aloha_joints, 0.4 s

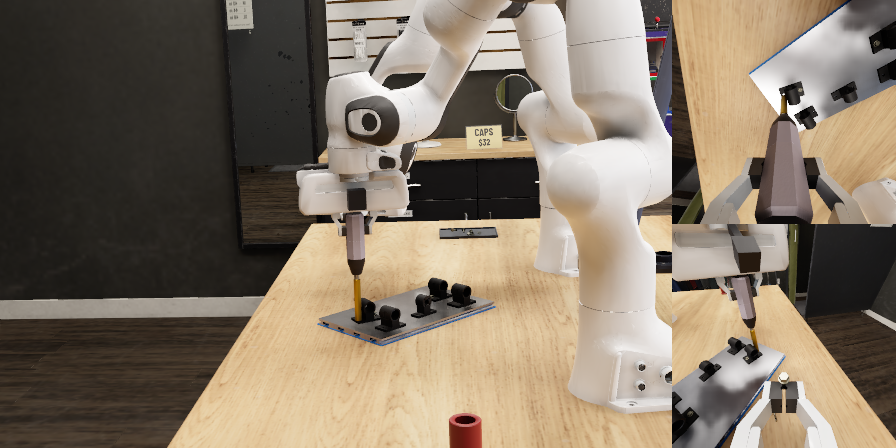R joints 35 17 -31 143 106 80 24, 518 -158 173, 24 95 -19, 97 -24 -1, 3. L joints 44 7 -8 132 1 40 -41, 485 58 193, 1 0 -100, -97 -24 -1, 33. Camera 285 1829 600, 13 -97 -22, -99 -12 -5
[0.763, 0.121, -0.143, 2.312, 0.023, 0.706, -0.723, 0.41, 0.607, 0.301, -0.536, 2.504, 1.857, 1.403, 0.414, 0.03]

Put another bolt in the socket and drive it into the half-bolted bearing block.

[0.761, 0.126, -0.141, 2.313, 0.032, 0.705, -0.732, 0.28, 0.606, 0.301, -0.536, 2.504, 1.857, 1.403, 0.414, 0.01]
